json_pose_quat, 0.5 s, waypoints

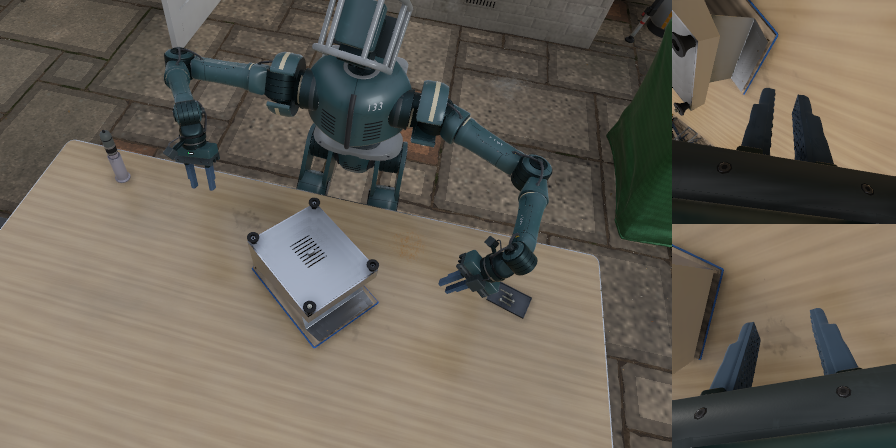R 376 -358 206, 33 18 -93, -5 -98 -21, 46. L 501 346 180, 7 -62 -78, 27 76 -59, 17. Base. Camera 1210 154 1332, -58 -9 -81, -23 97 6
{"right": {"position": [0.376, -0.358, 0.206], "rotation": [0.100, -0.981, 0.039, -0.162], "gripper": 0.046}, "left": {"position": [0.501, 0.346, 0.180], "rotation": [0.079, 0.116, 0.936, -0.323], "gripper": 0.017}, "base": [0.000, 0.000, 0.000]}

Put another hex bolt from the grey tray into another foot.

{"left": {"position": [0.456, 0.446, 0.156], "rotation": [0.110, 0.425, 0.875, -0.202]}}
